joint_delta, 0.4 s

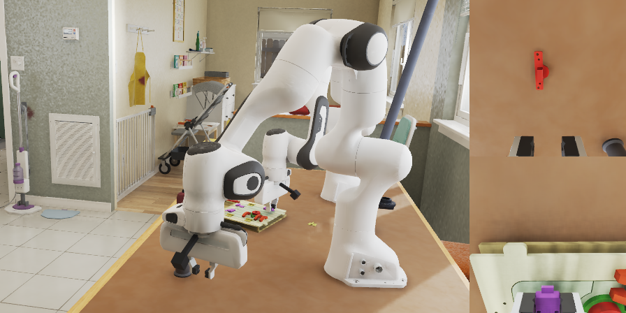R joints 72 19 -15 147 18 15 64, 318 -9 47, 0 -1 -100, 40 91 0, 19. L joints -69 13 24 139 -6 32 34, 414 695 120, 0 -5 -100, 96 -27 1, 23. Camera 208 1623 590, 15 -96 -22, -99 -16 4

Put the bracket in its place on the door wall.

R500500500500500500500481 L543572431490392411567500
